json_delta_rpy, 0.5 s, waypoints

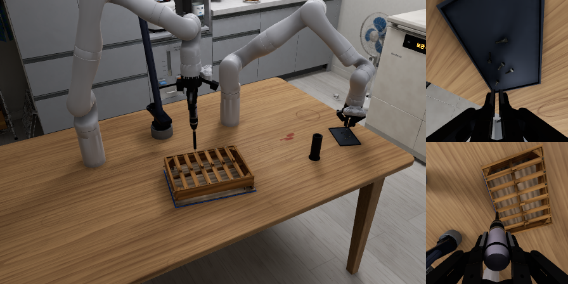R 304 22 266, -1 1 -100, 87 -50 -1, 31. L 400 759 44, -28 25 -93, -67 -74 0, 6. Camera 1466 -515 955, -74 39 -55, 48 88 -1

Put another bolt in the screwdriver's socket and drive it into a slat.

{"right": {"position": {"x": 0.5, "y": 0.6, "z": -2.6}, "rotation": {"roll": -0.4, "pitch": -0.1, "yaw": 0.0}, "grip": 0.25}, "left": {"position": {"x": 0.5, "y": -0.4, "z": -3.8}, "rotation": {"roll": 0.1, "pitch": -0.1, "yaw": 0.1}, "grip": 0.09}}
